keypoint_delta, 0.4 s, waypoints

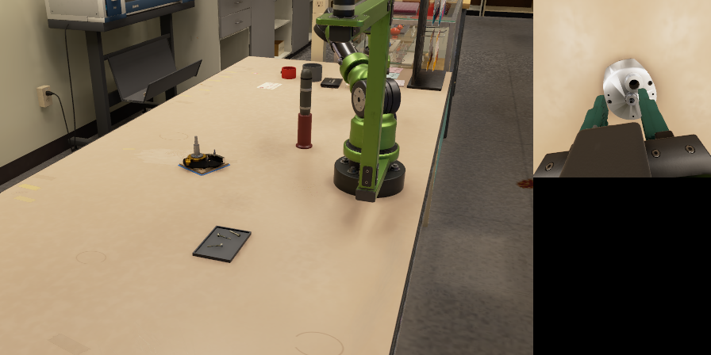R 354 504 1817, 5 99 16, 98 -2 -17, 44. Camera 576, 0 41 91, 100 0 0

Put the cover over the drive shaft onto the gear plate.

R522508508501499505499501495
